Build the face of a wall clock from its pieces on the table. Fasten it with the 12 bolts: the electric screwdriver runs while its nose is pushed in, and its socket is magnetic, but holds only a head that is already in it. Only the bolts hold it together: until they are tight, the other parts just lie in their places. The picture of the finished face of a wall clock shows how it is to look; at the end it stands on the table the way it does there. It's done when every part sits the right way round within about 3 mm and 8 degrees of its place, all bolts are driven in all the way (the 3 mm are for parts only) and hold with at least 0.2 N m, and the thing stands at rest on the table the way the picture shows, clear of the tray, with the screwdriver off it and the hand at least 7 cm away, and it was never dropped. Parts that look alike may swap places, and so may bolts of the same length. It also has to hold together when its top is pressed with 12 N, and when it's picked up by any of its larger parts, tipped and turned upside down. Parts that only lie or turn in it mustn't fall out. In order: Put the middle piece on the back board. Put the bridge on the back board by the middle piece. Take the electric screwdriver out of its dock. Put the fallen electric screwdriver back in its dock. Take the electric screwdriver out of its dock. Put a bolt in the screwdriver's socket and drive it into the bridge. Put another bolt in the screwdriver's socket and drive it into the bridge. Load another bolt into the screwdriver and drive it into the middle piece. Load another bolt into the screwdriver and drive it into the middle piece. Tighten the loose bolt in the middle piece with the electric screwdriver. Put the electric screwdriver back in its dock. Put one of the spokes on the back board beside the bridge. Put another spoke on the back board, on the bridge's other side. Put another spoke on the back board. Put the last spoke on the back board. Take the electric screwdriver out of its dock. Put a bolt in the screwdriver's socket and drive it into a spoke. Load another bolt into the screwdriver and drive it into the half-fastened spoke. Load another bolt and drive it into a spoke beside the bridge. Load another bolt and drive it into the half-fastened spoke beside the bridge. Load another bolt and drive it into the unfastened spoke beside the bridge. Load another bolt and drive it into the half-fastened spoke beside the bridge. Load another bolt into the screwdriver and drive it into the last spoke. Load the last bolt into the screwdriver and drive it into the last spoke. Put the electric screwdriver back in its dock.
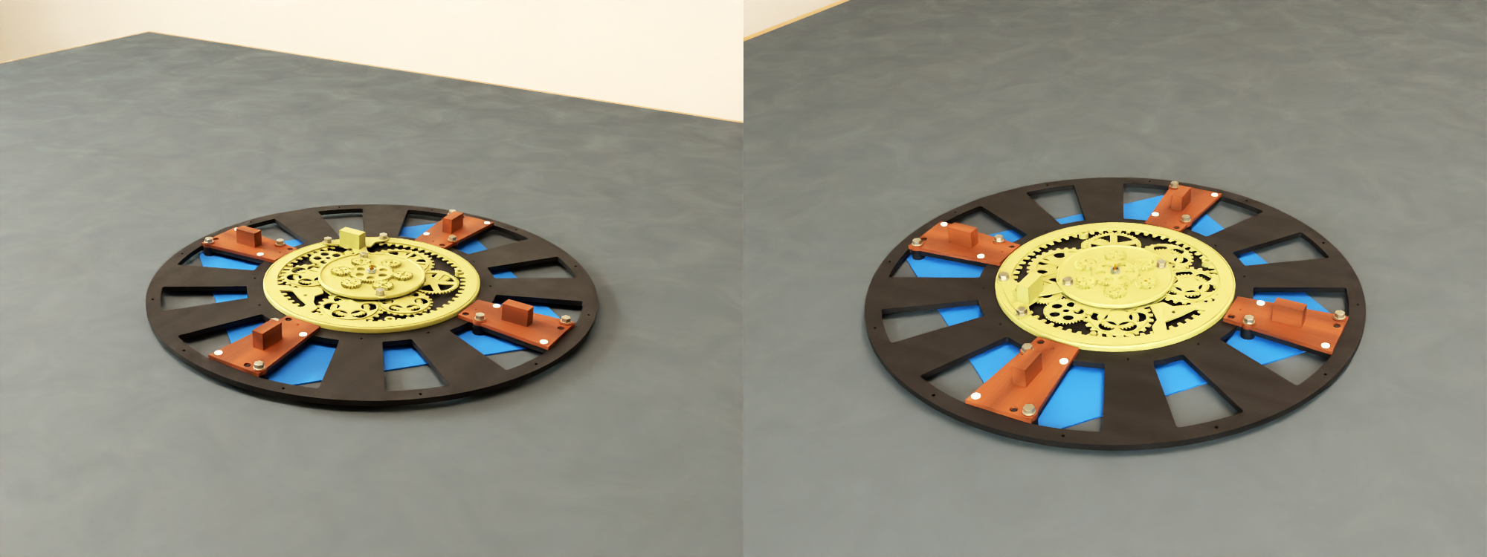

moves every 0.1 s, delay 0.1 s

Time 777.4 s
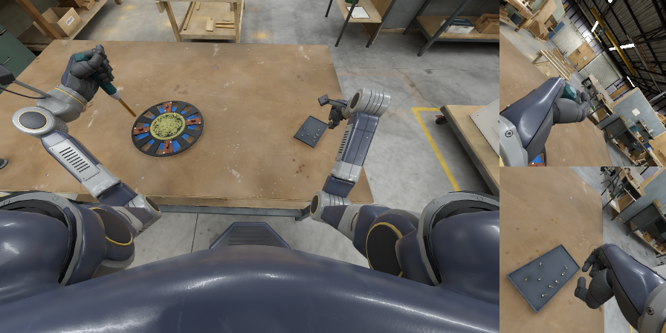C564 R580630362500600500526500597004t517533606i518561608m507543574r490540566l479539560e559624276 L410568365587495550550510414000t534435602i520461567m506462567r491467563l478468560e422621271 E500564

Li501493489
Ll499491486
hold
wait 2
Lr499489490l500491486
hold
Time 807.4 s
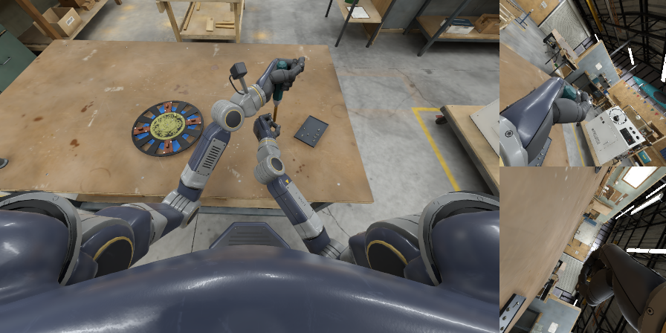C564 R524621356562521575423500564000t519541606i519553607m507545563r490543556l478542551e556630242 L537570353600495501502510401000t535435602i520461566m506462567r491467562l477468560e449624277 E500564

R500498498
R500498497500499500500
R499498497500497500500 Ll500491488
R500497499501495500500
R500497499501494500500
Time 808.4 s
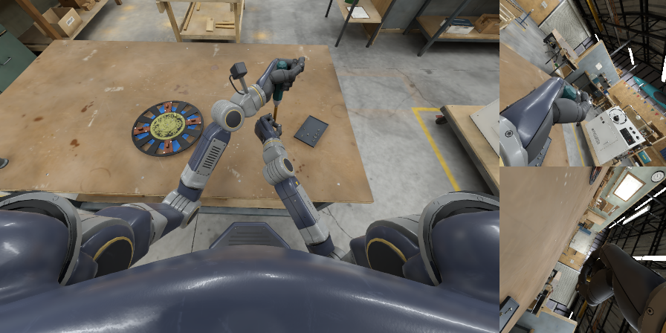C564 R523620356556521580418500557000t519541606i519553607m507545563r490543556l478542551e556630237 L537570353600495501502510401000t535435602i520461566m506462567r491467562l478468560e449624277 E500564

R499499500500515500500
R500498499500504500500
R500498498500494500500
R501499498501494500500 Ll501490488
R501499498501497500500
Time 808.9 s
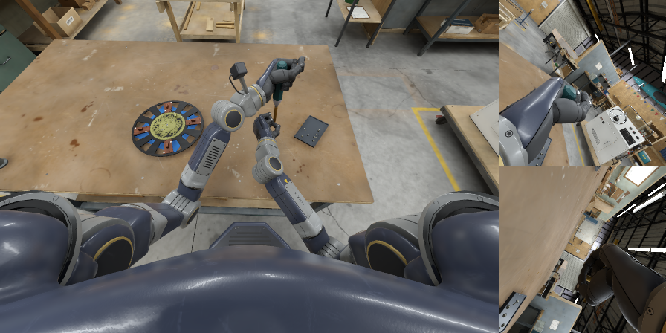C564 R524620356563521575423500564000t519541606i519553607m507545563r490543556l478542551e555630242 L537570353600495501502510401000t535435602i520461566m506462567r491467562l478468560e449624277 E500564

R500499499 Li500493490r498489492
hold
Lm499493488
hold
Ll499491488
R500500499 Lr499490491
R500501499500499500500
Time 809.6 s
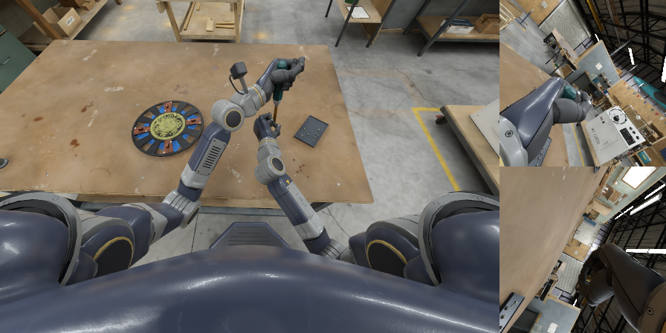C564 R524620356562521575423500564000t519541606i519553607m507545563r490543556l478542551e556630242 L537570353600495501502510401000t534435602i520460566m505462566r490466563l478468560e449624277 E500564

Li501493490
R500501498500499500500
Lm500493489
R500500499i503486490
hold
hold
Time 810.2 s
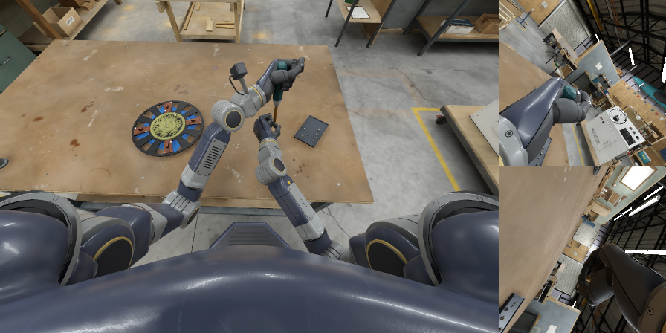C564 R524620356561521576422500562000t519541606i519553607m507545563r490543556l478542551e556630241 L537570353600495501502510401000t534435602i520460566m505462566r490467562l478468560e449624277 E500564

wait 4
Li501493490
Lt500499499
hold
Rt500511493i502489492
Rt500504498i501495498 Ll500491488
Rt500499500i500501500
Rt501498500i500502500
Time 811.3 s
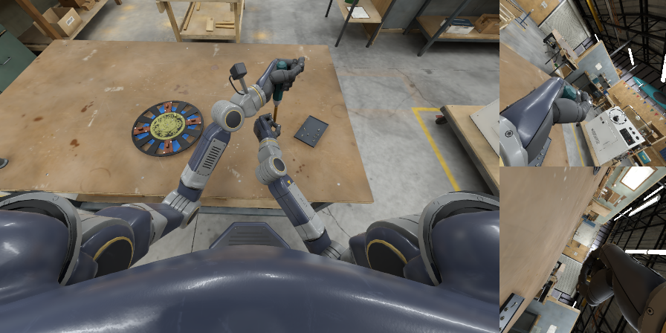C564 R524620356561521576422500562000t518541606i520554607m507545563r490543556l478542551e556630241 L537570353600495501502510401000t535435602i520460566m505462566r490467562l478468560e449624277 E500564

R500499499t501496500i499504500
Rt500494500i499505500m500500501r500500501l500500501
Rt499493500i498507500m500499505r500498504l500499503 Lt499498499
Ri499505500m500500506r500499503l501497504
Rt499497500m500500506r500498506l500499504
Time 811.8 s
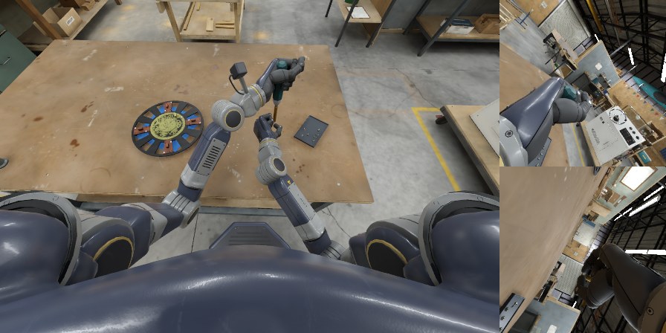C564 R524620356561521576422500562002t519535606i518560607m507545565r490542557l478541552e556630241 L537570353600495501502510401000t535435602i520460566m505462566r491467562l478468560e449624277 E500564

Rm500500506l500500502
Rm500499504r500500504l500500502
Rm500499503r500500502 Ll501490488
R499500498r500500502l500500502
R497500496
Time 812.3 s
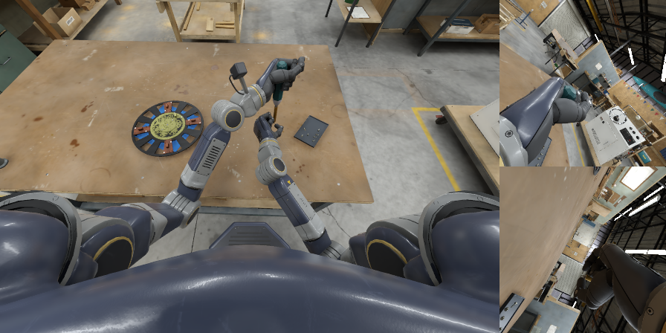C564 R524620356561521576422500562006t518532606i518563608m507543573r490541564l478539556e556630241 L537570353600495501502510401000t535435602i520460566m505462566r491467562l478468560e449624277 E500564

R496500493r500500502l501500502
R499501485l501499502 L498497500l500491488
R504502476500501501500t499503500i500497500 L496495501
R510502478499504505500t500503499i501497499r500500499 L488494502500499501500
R516501486498509510500t501508497i502493497m500500498r500500497l500501498 L478494503500497501500
